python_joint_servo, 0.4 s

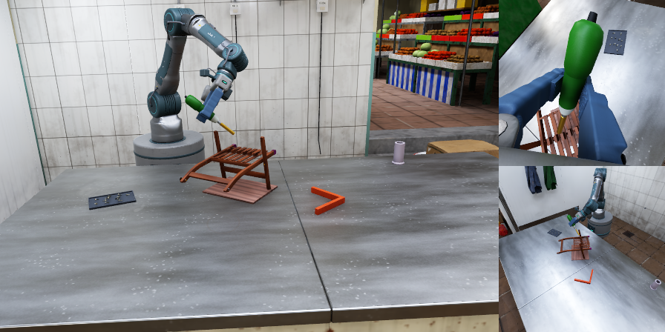R joints -37 24 91 -48 66 -45, 599 219 263, 48 -48 -73, -87 -33 -36, 25. Torso joints 55. Base. Camera 1924 324 534, -95 3 -32, 5 100 -3
arm.servo_j([-0.646, 0.427, 1.595, -0.834, 1.153, -0.783])
arm.gripper.move(0.025)
torso.move(0.055)
base.move(0.000, 0.000, 0.000)

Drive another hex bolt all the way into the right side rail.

arm.servo_j([-0.559, 0.367, 1.700, -0.654, 1.183, -0.400])
arm.gripper.move(0.000)
